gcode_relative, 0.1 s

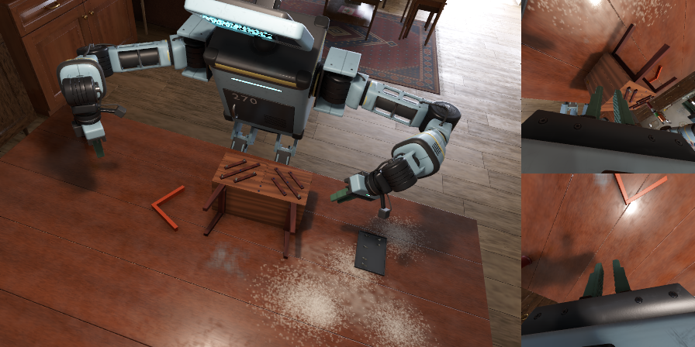R 524 -366 237, 0 0 -100, 67 74 -1, 18. L 398 346 191, -5 -59 -80, 48 -72 50, 20. Base. Camera 1159 258 1019, -67 -14 -73, -30 95 9

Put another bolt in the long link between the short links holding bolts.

T2 G91 G1 X-1.8 Y12.8 Z-9.2 A-1.2 B-5.2 C-5.1 S20.0
